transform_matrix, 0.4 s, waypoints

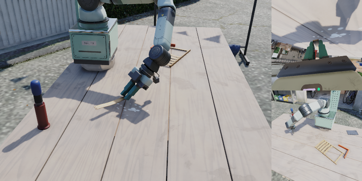R 229 -416 46, -61 -31 -72, 69 -66 -30, 18. Camera 402 -1425 634, -11 87 -48, 99 13 0
matrix: 0.383 0.690 -0.614 0.229 0.685 -0.659 -0.313 -0.416 -0.620 -0.301 -0.724 0.046; gripper: 0.018

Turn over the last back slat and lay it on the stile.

matrix: 0.020 0.738 -0.674 0.238 0.886 -0.325 -0.331 -0.394 -0.463 -0.591 -0.660 0.069; gripper: 0.013
